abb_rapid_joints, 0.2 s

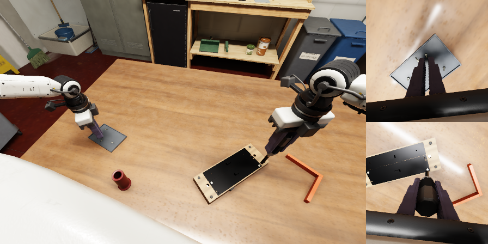R joints 87 30 -94 88 -93 84 28, 501 -137 166, 0 0 -100, 51 -86 0, 30. L joints 87 77 -122 84 -87 55 144, 384 533 30, 0 0 -100, 67 74 0, 7. Torso joints 409. Base. Head 23 50. Camera 141 30 613, 59 25 -77, 39 -92 0
T_ROB_R: MoveAbsJ [86.6,30.3,-93.8,88.3,-92.7,84.5,27.8], vmax, fine, tool0;
T_ROB_R: g_MoveTo 30.1;
T_ROB_L: MoveAbsJ [87.5,77.3,-122.3,84.5,-86.8,55.4,144.4], vmax, fine, tool0;
T_ROB_L: g_MoveTo 7.4;
Set_torso [408.5];
Set_base [0.0,0.0,0.0];
Set_head [22.7,50.1];

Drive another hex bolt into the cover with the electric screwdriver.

T_ROB_R: MoveAbsJ [86.7,30.3,-93.7,88.4,-92.7,84.5,27.9], vmax, fine, tool0;
T_ROB_R: g_MoveTo 20.0;
T_ROB_L: MoveAbsJ [87.0,77.1,-122.4,84.1,-86.6,54.9,144.1], vmax, fine, tool0;
T_ROB_L: g_MoveTo 8.7;
